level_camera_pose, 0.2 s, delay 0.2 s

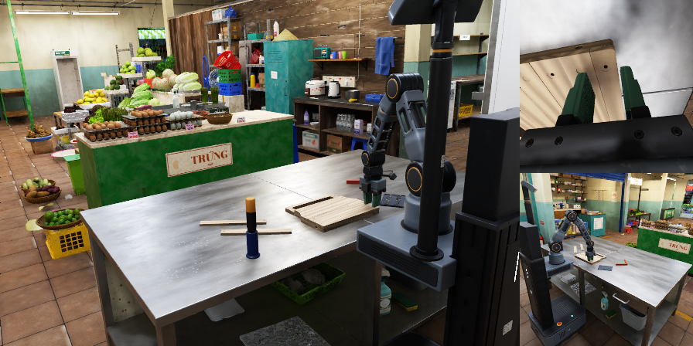R 434 602 1584, 1 100 2, 56 0 -83, 33. Base. Camera 1415, -1 28 96, 100 4 0
R609651646501600502556500417033 B500500500

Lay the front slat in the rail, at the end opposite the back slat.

R609646646501600501556500417033
